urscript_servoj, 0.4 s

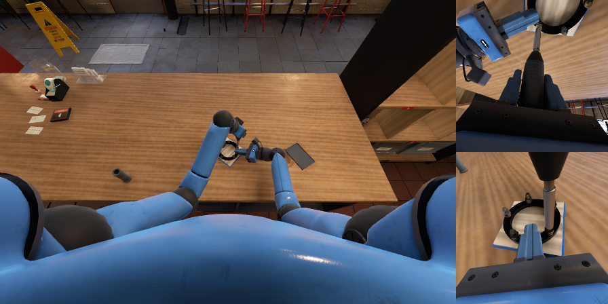R joints 3 6 70 67 -68 85, 526 -52 37, 33 83 -44, 93 -36 1, 0. L joints -26 18 97 9 -85 -16, 563 -61 173, 37 -35 -86, 69 72 1, 38. Torso joints 699. Base. Head 0 62. Camera 92 0 846, 47 0 -88, 0 -100 0
servoj([0.0590, 0.1074, 1.2256, 1.1630, -1.1896, 1.4829]) # right
rq_move(255) # right
servoj([-0.4592, 0.3074, 1.6859, 0.1503, -1.4859, -0.2806]) # left
rq_move(151) # left
set_torso([0.699])
set_base([0.000, 0.000, 0.0000])
set_head([0.0007, 1.0831])

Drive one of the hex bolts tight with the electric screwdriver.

servoj([0.0568, 0.1113, 1.2128, 1.1535, -1.1868, 1.4838]) # right
servoj([-0.4578, 0.3089, 1.6666, 0.1532, -1.4780, -0.2822]) # left
rq_move(186) # left
set_base([0.000, 0.000, -0.0001])
set_head([0.0018, 1.0848])
